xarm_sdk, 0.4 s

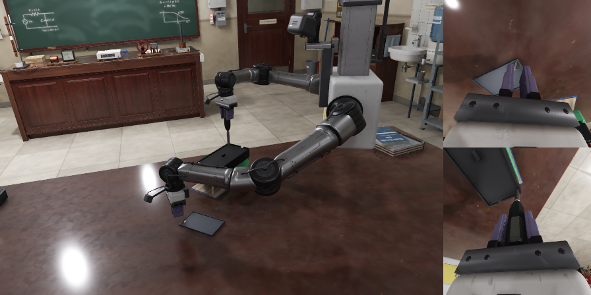R 535 -49 264, 0 0 -100, 79 -62 0, 29. L 640 455 63, 0 1 -100, 52 -85 -1, 14. Base. Camera 233 1435 779, 20 -89 -41, -98 -20 -6
right.set_servo_cartesian([535.5, -48.7, 264.2, -180.0, 0.1, 51.8])
right.set_gripper_position(262)
left.set_servo_cartesian([639.9, 455.3, 62.8, -179.2, -0.3, 31.6])
left.set_gripper_position(131)
base.move(0.0, 0.0, 0.0)

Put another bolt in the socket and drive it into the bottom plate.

right.set_servo_cartesian([534.5, -48.7, 257.7, -180.1, 0.1, 51.7])
right.set_gripper_position(3)
left.set_servo_cartesian([638.9, 455.6, 62.4, -179.3, -0.3, 31.7])
base.move(0.0, 0.1, 0.0)
